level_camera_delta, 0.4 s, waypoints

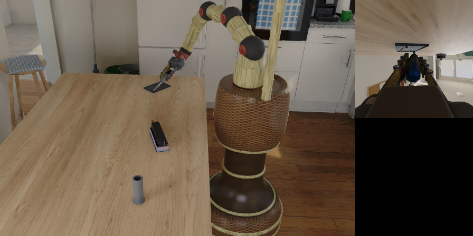R -67 892 2106, -48 36 -80, 86 0 -52, 29. Base. Camera 944, 1 49 87, 100 -1 0

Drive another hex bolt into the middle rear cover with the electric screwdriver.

R498501495500499499486 B500500500
